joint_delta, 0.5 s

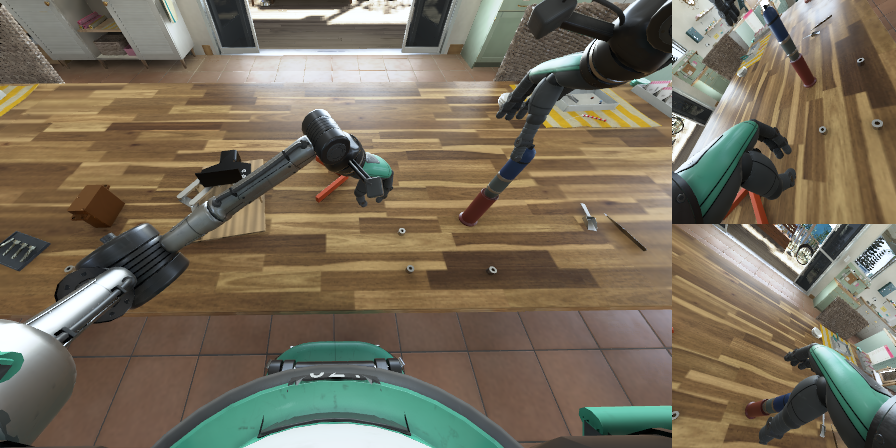R joints 82 80 -58 125 -115 84 -123, 479 -310 269, 1 0 -100, 97 -24 1, 96, tips 15 -12 123, 21 106 124, 4 106 125, -13 107 122, -28 104 102. L joints 54 17 -57 102 46 -75 6, 464 -84 105, 0 1 -100, -52 85 1, 22, tips 15 -31 123, 24 -67 125, 6 -69 124, -10 -40 64, -21 -39 57. Torso joints 230. Base. Head -1 49. Camera 137 -1 507, 54 -1 -84, -1 -100 0

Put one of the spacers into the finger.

R436636480436518359425500 L489370424396408544544508t500507501i500498501m500499501r500500502l500500502 B500500500
